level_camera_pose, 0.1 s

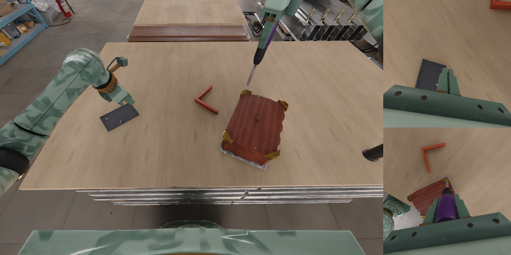R 226 232 477, 0 100 0, 61 0 79, 34. L -242 428 414, 17 93 32, 68 12 -73, 2. Base. Head 0 56. Camera 536, 0 83 56, 100 0 0
R557558369500600500561500579034 L440607354517593532568512427002 B500500500 E500500

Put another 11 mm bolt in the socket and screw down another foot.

R557558369500600500561500579024 L446606352522589541545528415003 E501500
